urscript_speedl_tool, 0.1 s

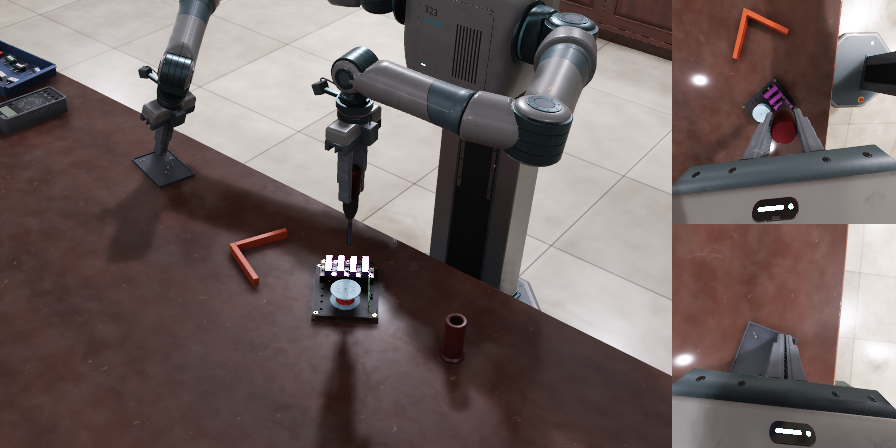R -408 1199 1921, -25 94 23, 66 0 75, 2. L 52 1000 1462, 0 100 0, 53 0 85, 37. Base. Camera 1217, 1 60 80, 100 -2 0

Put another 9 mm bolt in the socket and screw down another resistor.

speedl(in_tool([0.008, 0.003, -0.039, 0.00, 0.00, 0.00]), a=5) # right
rq_move(255) # right
speedl(in_tool([0.000, 0.000, 0.000, 0.00, 0.00, 0.00]), a=5) # left
rq_move(200) # left
set_base([0.000, 0.000, 0.00])
